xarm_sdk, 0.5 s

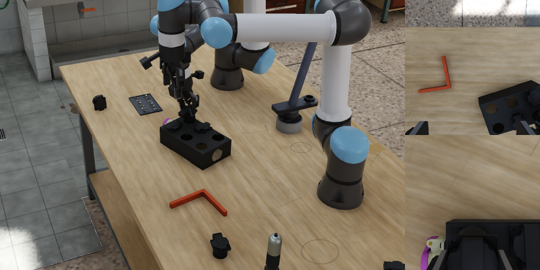R 391 -91 891, -20 -8 -98, -33 94 0, 49. L 541 148 1124, 0 0 -100, 0 -100 0, 85. Camera 1084 1538 1946, -35 -76 -55, -91 41 2
right.set_servo_cartesian([390.7, -91.5, 891.0, -179.7, -12.6, -160.7])
right.set_gripper_position(488)
left.set_servo_cartesian([541.3, 147.6, 1124.1, 180.0, 0.0, 0.0])
left.set_gripper_position(850)

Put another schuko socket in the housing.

right.set_servo_cartesian([394.0, -90.8, 885.9, -179.7, -12.3, -160.7])
right.set_gripper_position(350)
left.set_servo_cartesian([541.3, 147.8, 1124.2, 180.0, 0.0, 0.0])
